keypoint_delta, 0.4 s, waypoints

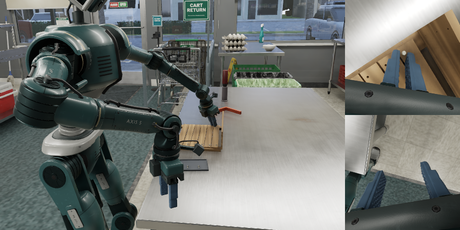R -22 480 743, 0 100 0, 38 0 -93, 56. L 211 598 1626, 32 92 23, 58 0 -81, 10. Base. Camera 631, -1 32 95, 100 2 0

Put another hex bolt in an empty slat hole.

R499500501501499499501499499 L500482499506500491494500509 B500500500
